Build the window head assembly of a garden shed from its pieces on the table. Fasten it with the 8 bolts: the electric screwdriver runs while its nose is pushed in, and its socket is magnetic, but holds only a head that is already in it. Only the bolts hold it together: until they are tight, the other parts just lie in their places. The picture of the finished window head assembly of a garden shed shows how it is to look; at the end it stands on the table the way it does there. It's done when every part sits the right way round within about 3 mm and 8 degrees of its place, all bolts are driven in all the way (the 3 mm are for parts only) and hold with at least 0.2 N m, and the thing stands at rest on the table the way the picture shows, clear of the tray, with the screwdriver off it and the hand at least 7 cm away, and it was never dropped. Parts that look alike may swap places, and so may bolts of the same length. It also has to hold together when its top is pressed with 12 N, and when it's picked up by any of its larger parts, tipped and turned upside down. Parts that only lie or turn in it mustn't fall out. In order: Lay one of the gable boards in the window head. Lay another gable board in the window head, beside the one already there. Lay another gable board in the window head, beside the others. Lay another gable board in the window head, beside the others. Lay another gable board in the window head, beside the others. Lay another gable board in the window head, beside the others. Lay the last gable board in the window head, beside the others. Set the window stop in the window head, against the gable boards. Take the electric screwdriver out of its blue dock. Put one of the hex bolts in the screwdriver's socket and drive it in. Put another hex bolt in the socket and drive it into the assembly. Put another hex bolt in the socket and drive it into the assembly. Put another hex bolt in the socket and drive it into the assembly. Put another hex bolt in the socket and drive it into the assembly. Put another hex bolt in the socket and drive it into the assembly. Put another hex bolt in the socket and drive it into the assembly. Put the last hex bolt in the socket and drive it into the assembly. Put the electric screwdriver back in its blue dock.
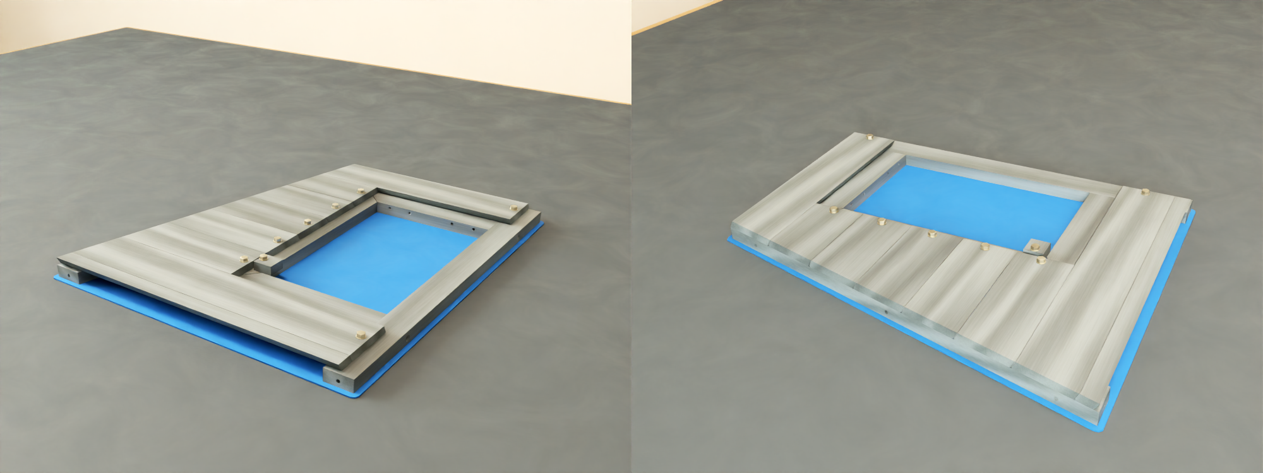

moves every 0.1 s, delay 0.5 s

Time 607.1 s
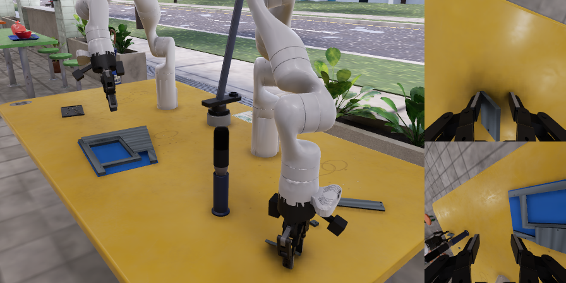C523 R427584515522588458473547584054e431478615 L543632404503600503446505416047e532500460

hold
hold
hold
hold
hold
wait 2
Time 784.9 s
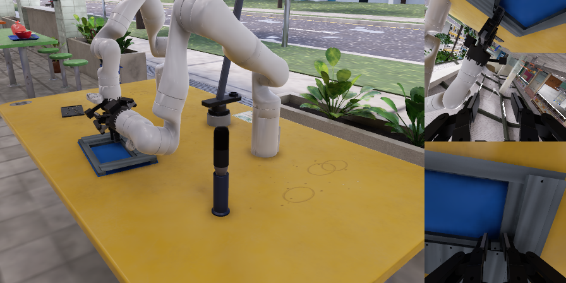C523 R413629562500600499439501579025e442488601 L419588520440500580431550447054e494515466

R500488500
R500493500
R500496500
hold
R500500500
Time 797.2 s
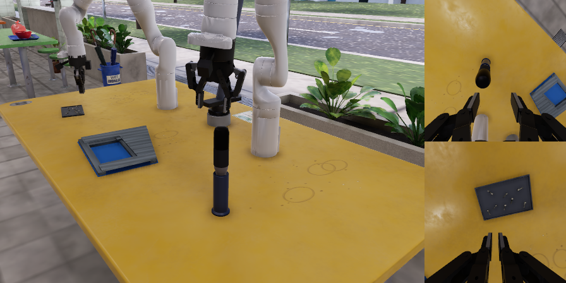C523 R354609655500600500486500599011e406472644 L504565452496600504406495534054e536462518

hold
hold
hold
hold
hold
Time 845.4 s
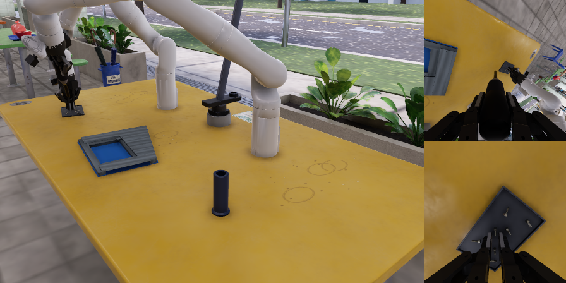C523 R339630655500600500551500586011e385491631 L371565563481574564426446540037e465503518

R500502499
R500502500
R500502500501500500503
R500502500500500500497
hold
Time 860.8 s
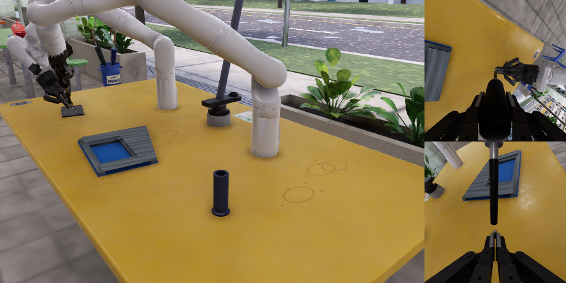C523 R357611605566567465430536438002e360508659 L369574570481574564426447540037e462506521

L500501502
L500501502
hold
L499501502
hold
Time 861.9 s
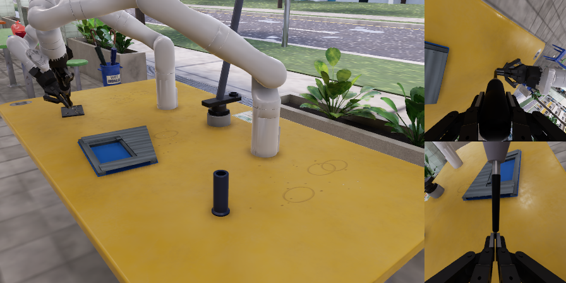C523 R357611606565567465430536438002e360508659 L368577572482574564426447540037e461508522

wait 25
L500500502
L501499503
L501498503
L500498504
L500499503
L500500503501501501500
L500500502500506505500
L500501501498511509500
L500502501498514512500
L500502500498515513500
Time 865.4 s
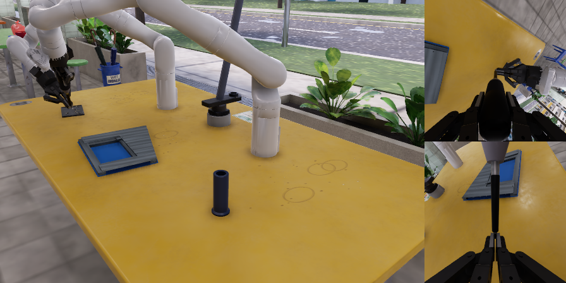C523 R357611606566567465430536438002e360508659 L368576573481575563426447541037e461507523

L499502501497515513500
L500500501496515513500
L500500501496515513500
L500501500497514512500
R500499499 L500501500497514512500
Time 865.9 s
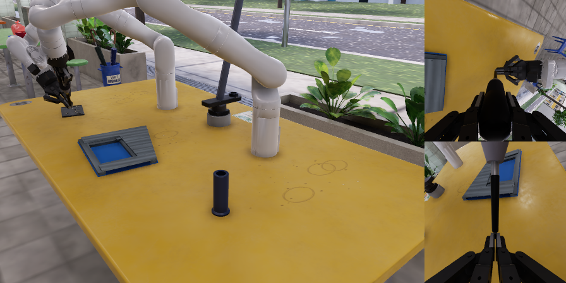C523 R357611606565567465430536438002e360508659 L368577573481575564441439554037e461508521

L500501500497514513500
L500500501496514513500
L500500501496515512500
L499500501496515512500
L500501501497514512500
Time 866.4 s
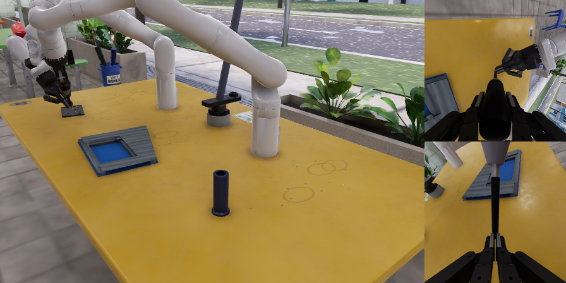C523 R357611606565567465430536438002e360508659 L368577573481575564474433570037e461508520

L500500501496514513500
L500500501496513512500
hold
L500500500501499499500
hold
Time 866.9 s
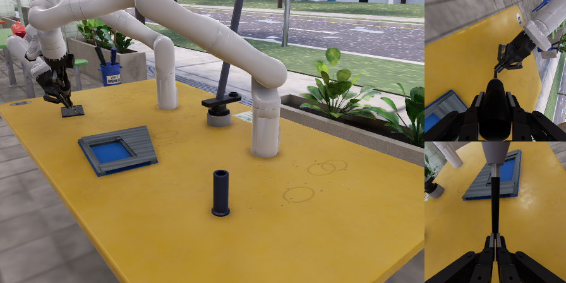C523 R357611605565567465430536438002e360508659 L368577573481574564510437577037e461509518

hold
hold
hold
hold
hold
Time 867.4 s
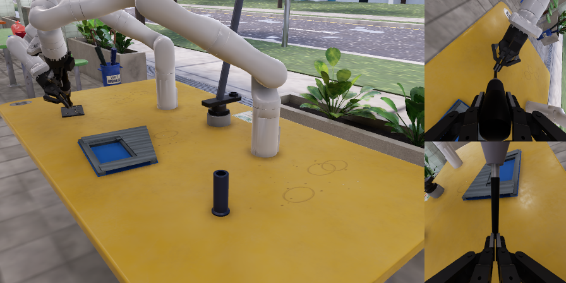C523 R357611605565567465430536438002e360508659 L368577573481574564526441576037e461509517

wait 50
R500500499500500500505
hold
hold
hold
hold
hold
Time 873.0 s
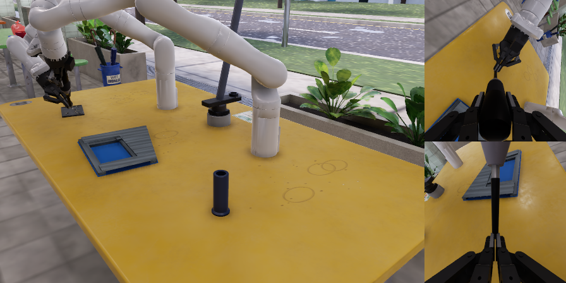C523 R357611605565567465430536438002e360508659 L368577573480574564525441577037e461508517

hold
R497496502 L501496497500500500500
R492491505 L503491493
R483489514501500502500 L510487488497500499500
R478489523503500505500 L520485486493500498500
R477496534505500510500 L532488491488500496500
R481504541507500514500 L542495496483500495500
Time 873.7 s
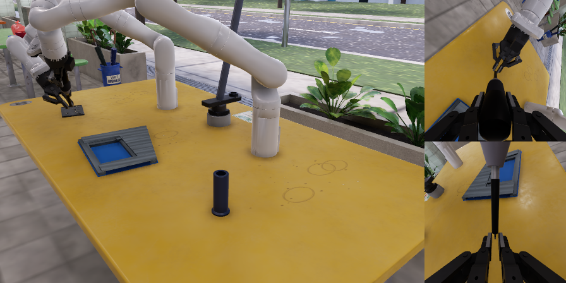C523 R357611605566567465430536438011e360508659 L368577573481575564525441577037e461508518

R483512548509500516500 L547500499481500494500
R482512548509500518500 L548502499480500494500
R482513548510500518500 L547501498480500493500
R481513549510500518500e523475503 L548500499480500493500
R482513547509500518500 L545500499480500494500
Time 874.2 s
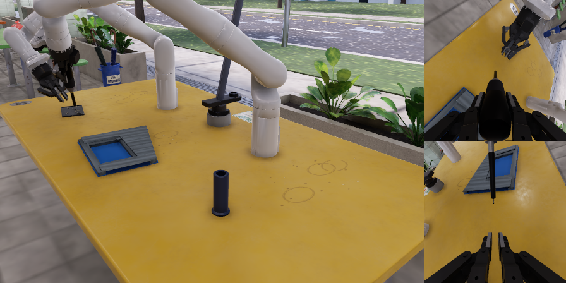C523 R348607617558575469427532440011e364501664 L379572568484583553523451584037e471494522

R482512547509500518500 L542501499482501495500
R483512546510500518500 L534505499486501495500
R484511545509500517500 L524511500490500496500
R487513536507500514500 L513514500494500497500
R491516526506500511500 L506514501
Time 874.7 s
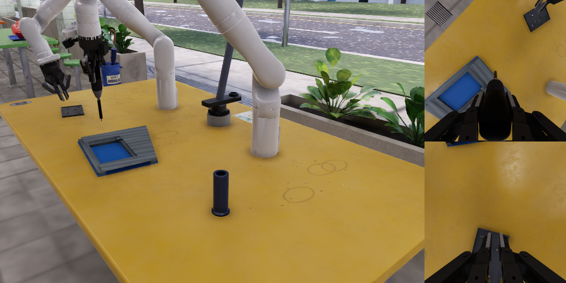C523 R338614643531594483419517444011e375489668 L404573567494598520519482597037e486479538

R496517513504500506500 L501508499
R498515505502500503500 L500503500
R500511501
hold
hold
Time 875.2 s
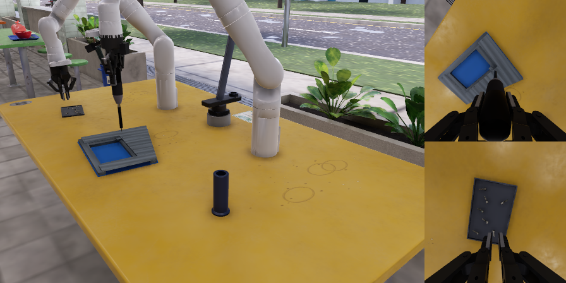C523 R330621665504600497416502446011e381483670 L418578567500600500519500598037e489476546

hold
hold
hold
hold
hold
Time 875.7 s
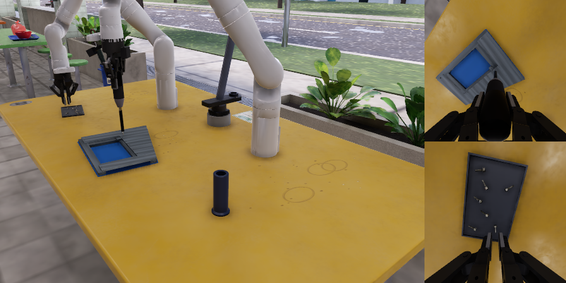C523 R330627668500600500416500446011e379485669 L418580567500600500519500598037e489477545

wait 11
L500499500499500500500
hold
hold
hold
hold
hold
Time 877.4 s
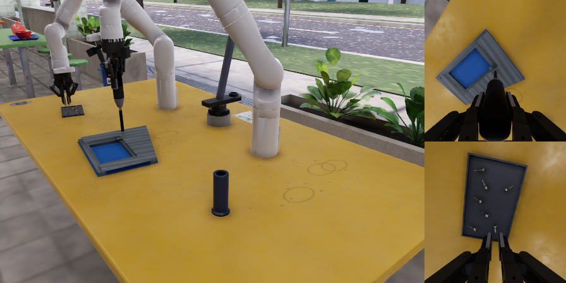C523 R330627668500600500416500446011e379485669 L418580567500600500519500598037e489477546

hold
hold
hold
hold
hold
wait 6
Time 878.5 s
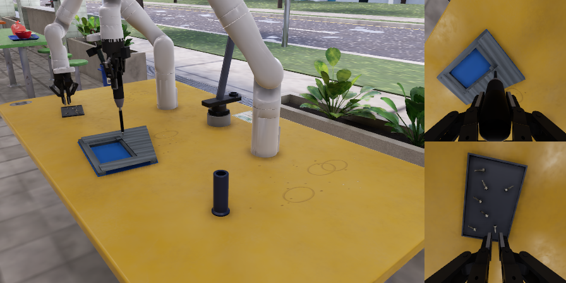C523 R330627668500600500416500446011e379485669 L418580567500600499519501598037e489477546

hold
hold
hold
hold
hold
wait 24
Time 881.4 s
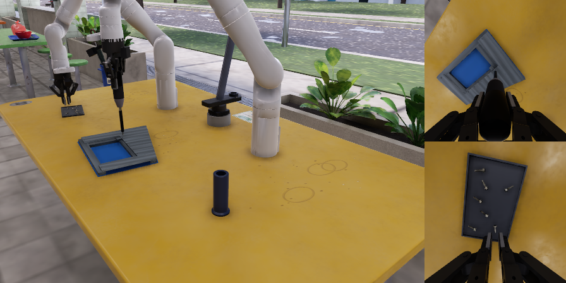C523 R330627668500600500416500446011e379485669 L418580567500600499519501598037e489477546

hold
hold
hold
hold
hold
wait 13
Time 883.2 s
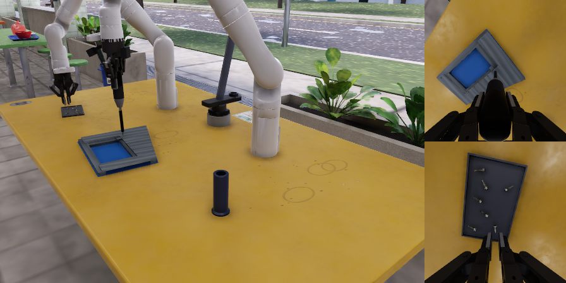C523 R330627668500600500416500446011e379485669 L418580567500600499519501598037e489477546

hold
hold
hold
hold
hold
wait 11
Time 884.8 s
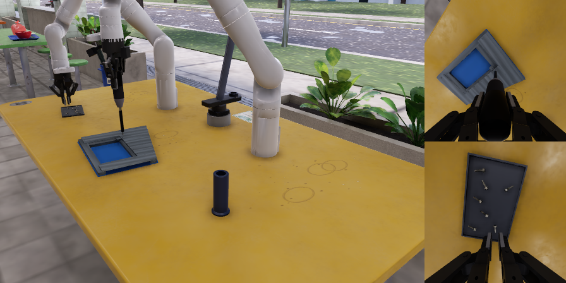C523 R330627668500600500416500446011e379485669 L418580567500600499519501598037e489477546

hold
hold
hold
hold
hold
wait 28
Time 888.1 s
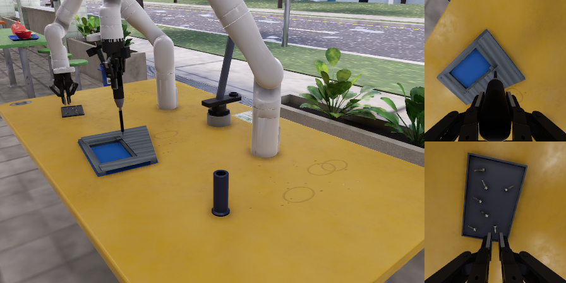C523 R330627668500600500416500446011e379485669 L418580567500600499519501598037e489477546

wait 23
R500501500500499500500
R500505500500497500500
R500509500500495500500 L499499500
R500508500 L499500500
R500505500 L499501500
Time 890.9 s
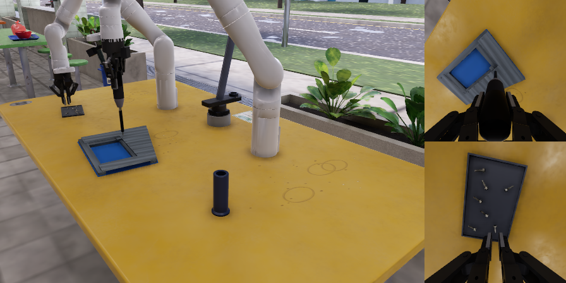C523 R330627668500600500416500446011e379485669 L418580567500600499519501598037e489477546

R500503500 L499501499
R500503500 L499501499
R500502500
R500503500 L500500500
R500503500 L500500500
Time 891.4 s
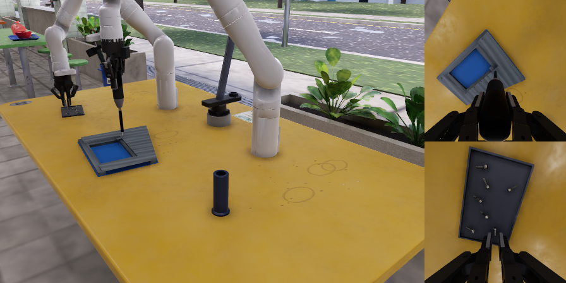C523 R330630668499600500419500442011e377486670 L417581567500600499519501598037e489477546

R500503500 L500500500
R500502500 L500501500
R500502500
L500501500
R500502500500500500497
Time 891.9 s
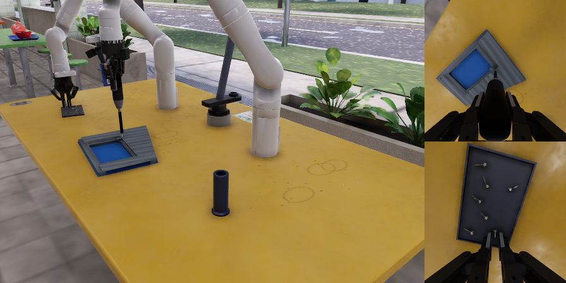C523 R330631668500600500419500442011e376487670 L417582567500600499519501598037e488477546

L500500500
hold
hold
hold
hold
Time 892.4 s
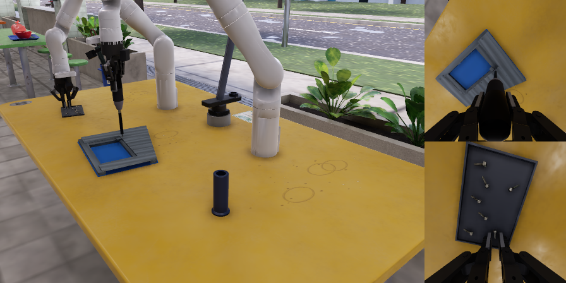C523 R330632668500600500419500442011e376488670 L417583567500600499519501598037e488477546

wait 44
R500502500500500500497
hold
L500499500
hold
hold
L500500500
hold
L500500500
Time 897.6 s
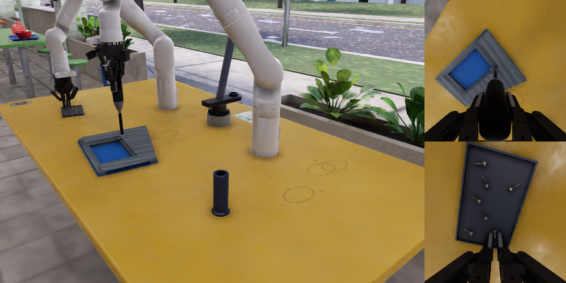C523 R329632668500600500419500442002e376488670 L417583567500600499519501598037e488477546

L500500500
L500500500
L500501500
hold
L500501500
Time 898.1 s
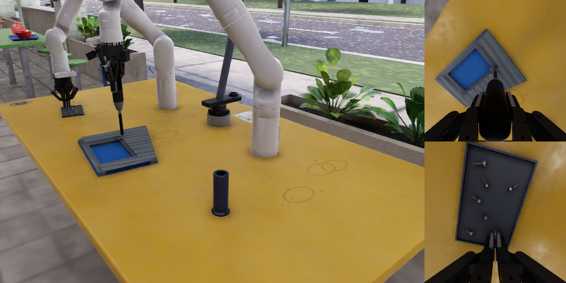C523 R329632668500600500419499442002e376488670 L417583567500600499519501598037e488477546

hold
L500500500
L500500500
hold
hold
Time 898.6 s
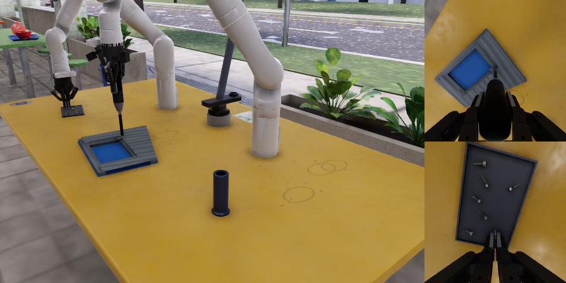C523 R329632668500600500419499442002e376488670 L417584567500600499519501598037e487478546

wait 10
L500501500
L500504500
L500506500
hold
L501505500
hold
L501505500
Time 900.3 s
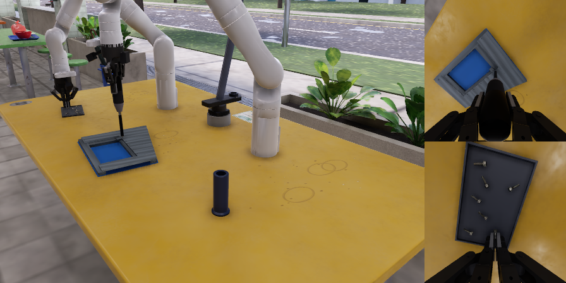C523 R329632668500600500419499442002e376488670 L417584567500600499519500598037e487478546

L500505500
hold
hold
hold
hold
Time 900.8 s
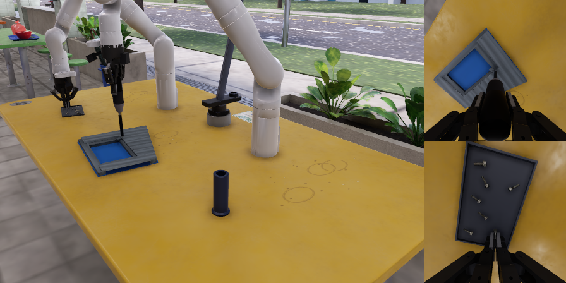C523 R329632668499600500419499442002e376488670 L417585567500600499519501598037e487478546

L501506500
hold
hold
R501498499
R501491499
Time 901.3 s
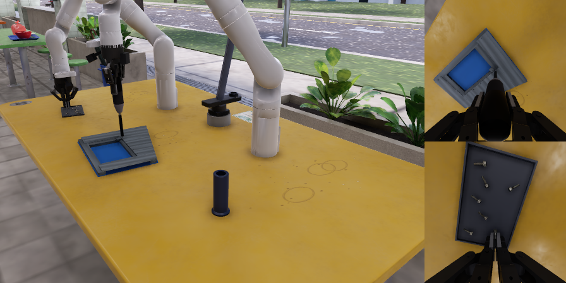C523 R329632668499600500419499442002e376488670 L417585567500600499519501598037e487478546

R503482493499500498500
R507478481496500494500e508493497 L500506500
R514481469494500489500
R519485460493501485500
R521489454492501483500
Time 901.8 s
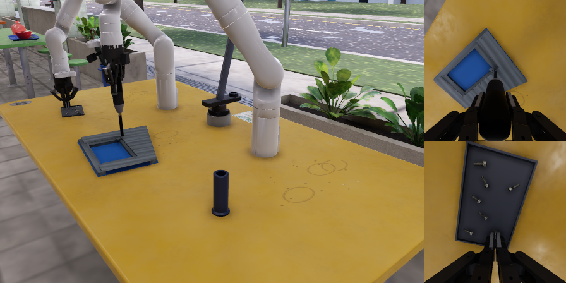C523 R330631668500600500419500442002e376487670 L417585567500600499519501598037e487478546

R522491452492501483500
R522491451492501483500
R522490451491501482500
R522490451491501482500
R521490451491501482500
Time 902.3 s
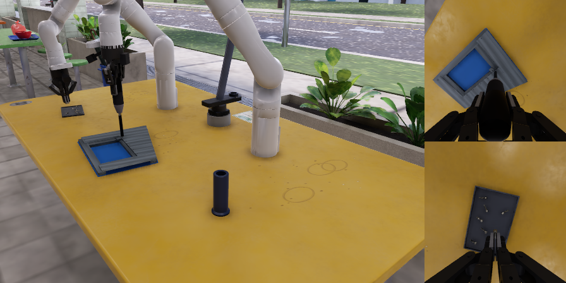C523 R336621654516598491419508442002e376487668 L417586567500600499519501598037e486478546

R521490452492501483500
R520491458493501484500e483523488 L501505500
R517492464493501486500
R513495472494501489500
R509496479496500492500 L500505500
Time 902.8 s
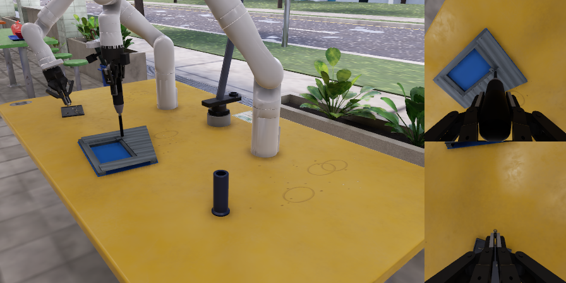C523 R347616628544586476423523441002e367497664 L417586567500600499519501598037e487478546

R506497485497500495500
R503499491498500497500
R501499497 L501505500
hold
L501505500
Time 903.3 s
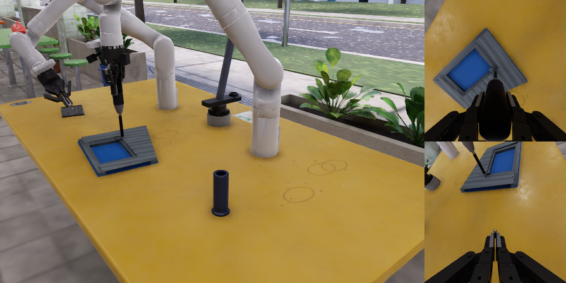C523 R356612609563570466429534439002e361506660 L417586567500600499519501598037e487478546

hold
hold
L500506500
hold
hold
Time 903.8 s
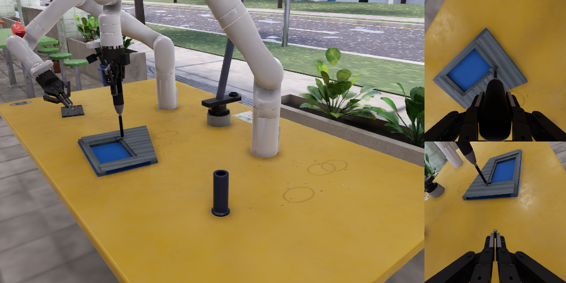C523 R357611605566567465430536438002e360508659 L417586567500600499519501598037e487478546

hold
hold
hold
hold
hold
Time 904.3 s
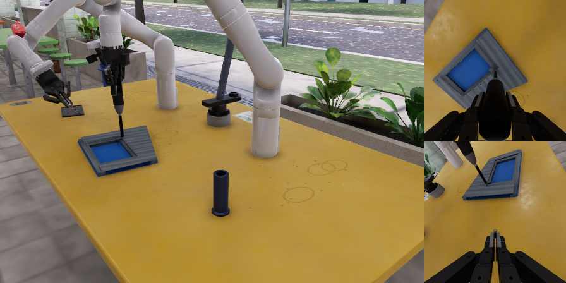C523 R357611605565567465430536438002e360508659 L417586567500600499519501598037e486478546

hold
L501506500
hold
hold
hold
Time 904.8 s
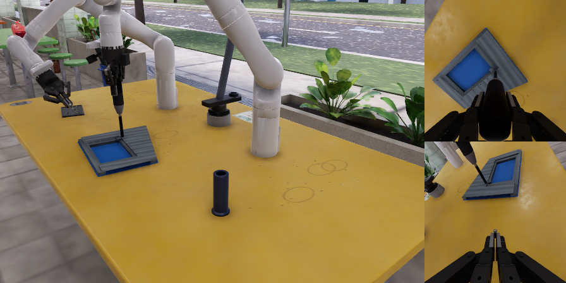C523 R357611605565567465430536438002e360508659 L417586567500600499519501598037e486478546

hold
hold
hold
hold
L500506500
